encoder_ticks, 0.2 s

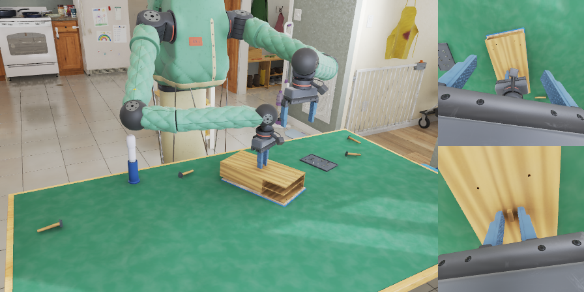R joints 57 26 -73 97 -119 94 42, 747 -8 91, 0 1 -100, 40 -92 -1, 24. L joints 74 21 -67 82 72 -104 55, 888 28 320, 0 0 -100, 0 -100 0, 110. Torso joints 761. Base. Camera 1829 -773 766, -81 42 -42, 45 89 2
2697,2345,1219,3150,689,3116,2521,24,2889,2290,1291,2983,2864,860,2678,110,761,0,0,2048

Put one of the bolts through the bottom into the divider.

2701,2346,1222,3155,695,3124,2524,24,2889,2290,1291,2983,2865,859,2679,110,761,0,0,2048
